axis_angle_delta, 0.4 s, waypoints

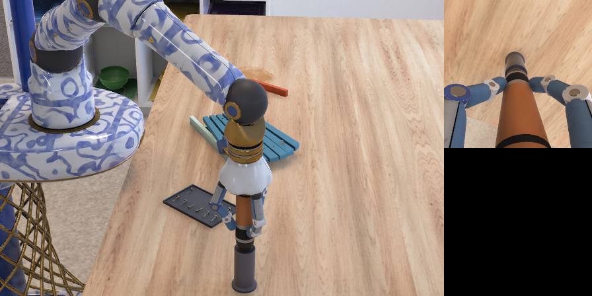R 490 -364 143, 2 8 -100, 100 0 2, 29, tips 0 -24 146, 20 12 146, -18 10 145. Base. Camera 536 -1465 903, -7 87 -48, 100 8 0

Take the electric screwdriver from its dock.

position: 0.0 0.0 3.5; rotation: 0.17 -0.85 -0.50 0.1; gripper: 1.4; thumb: 0.0 2.4 -1.3; index: -2.6 -1.9 -1.9; middle: 2.3 -1.6 -1.5
base: 0.0 0.0 0.0
